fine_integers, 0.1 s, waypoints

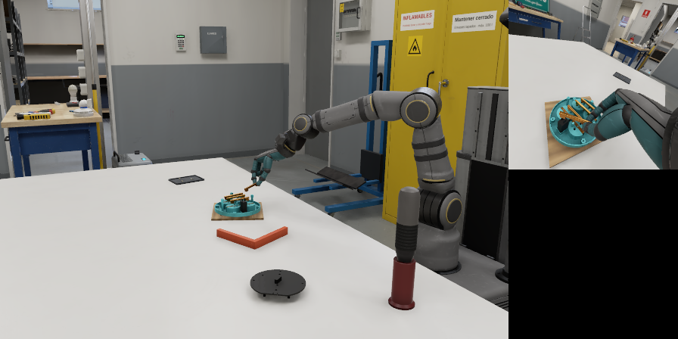R 418 -335 96, 41 15 -90, 33 -94 -1, 0, tips 13 32 103, 14 47 104, 6 38 54. Base. Camera 954 858 448, -39 -89 -23, -91 41 -1
41819,-33485,9621,-29389,-4973,-6762,0,1318,3239,10350,1371,4692,10424,563,3779,5404,0,0,0

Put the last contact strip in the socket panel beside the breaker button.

42055,-33500,9606,-29573,-4621,-6701,0,1305,3565,10193,1422,4352,10304,561,3779,5392,7,-31,5
